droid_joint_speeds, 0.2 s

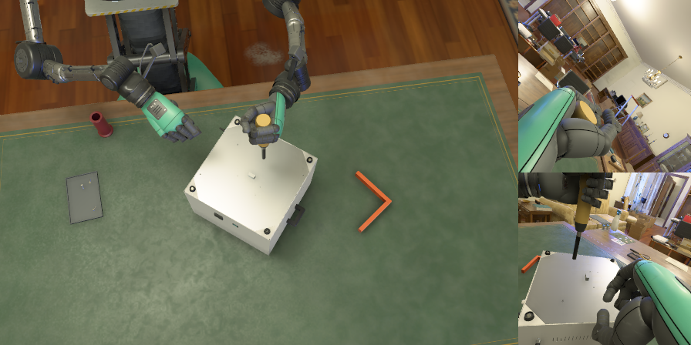R joints 68 6 -50 86 43 -62 39, 571 166 286, 5 49 -87, 86 42 28, 3, tips 17 34 107, 18 60 108, 7 44 74, -10 40 66, -21 39 59. L joints 57 53 -30 79 134 -30 23, 670 263 439, 25 -96 11, -96 -26 -9, 0, tips 36 -63 103, 20 -36 70, 5 -34 69, -10 -33 62, -22 -32 59. Torso joints 244. Base. Camera 1094 254 1296, -36 5 -93, 14 99 0

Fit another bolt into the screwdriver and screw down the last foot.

[0.01, -0.02, -0.01, -0.01, -0.01, 0.00, 0.01, 0.98, 0.000, 0.000, 0.000, 0.000, 0.000, 0.000, 0.000, 0.000, 0.000, 0.000, 0.000, 0.000, 0.000, 0.000, 0.000, -0.01, 0.00, 0.02, -0.01, 0.01, -0.02, -0.02, 1.00, 0.000, 0.000, 0.000, 0.000, 0.000, 0.000, 0.000, 0.000, 0.000, 0.000, 0.000, 0.000, 0.000, 0.000, 0.000, 0.000, 0.000, -0.190, 0.00]
